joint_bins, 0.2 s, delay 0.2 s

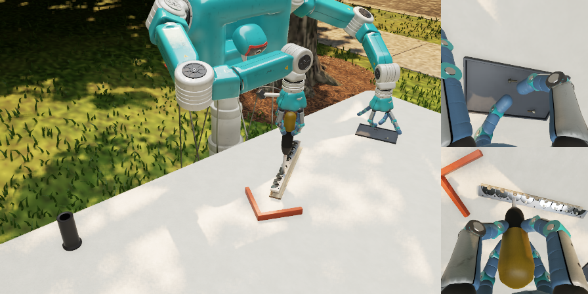R joints 65 38 -62 109 75 -96 -5, 401 -114 188, 1 1 -100, 9 100 1, 26, tips 0 -19 123, 20 0 122, 0 20 123, -19 0 123. L joints 39 65 -62 93 -113 68 117, 428 408 26, 4 5 -100, 19 98 5, 13, tips 0 13 112, 94 0 110, 0 -13 111, -96 0 109. Torso joints 493. Base. Camera 1002 -911 734, -64 56 -53, 66 75 0

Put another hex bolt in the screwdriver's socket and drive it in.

128 128 127 128 127 128 128 23 128 128 128 128 128 128 128 128 128 128 128 128 128 128 128 128 128 128 128 26 128 128 128 128 128 128 128 128 128 128 128 128 128 128 128 128
